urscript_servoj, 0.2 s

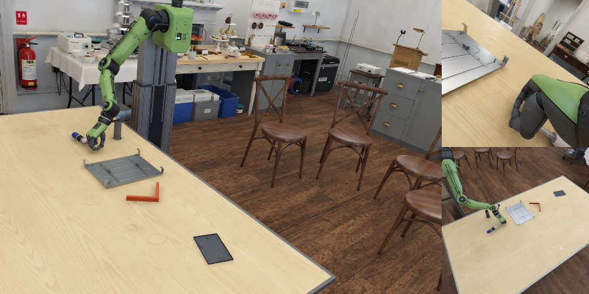R joints -12 40 69 -45 87, 340 -566 770, 10 -1 -99, 30 -95 4, 0, tips 18 39 107, 19 52 108, 7 45 64, -10 42 57. Torso joints 825. Base. Camera 2029 -1267 1657, -68 61 -40, 61 78 15
servoj([-0.2095, 0.6943, 1.2122, -0.7851, 1.5266])
rq_move(255)
set_thumb([0.018, 0.039, 0.107])
set_index([0.019, 0.052, 0.108])
set_middle([0.007, 0.045, 0.064])
set_ring([-0.010, 0.042, 0.057])
set_torso([0.825])
set_base([0.000, 0.000, 0.0000])

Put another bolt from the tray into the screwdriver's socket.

servoj([-0.1862, 0.6863, 1.2025, -0.8084, 1.4985])
set_thumb([0.018, 0.042, 0.105])
set_index([0.020, 0.048, 0.106])
set_base([0.000, 0.000, 0.0002])
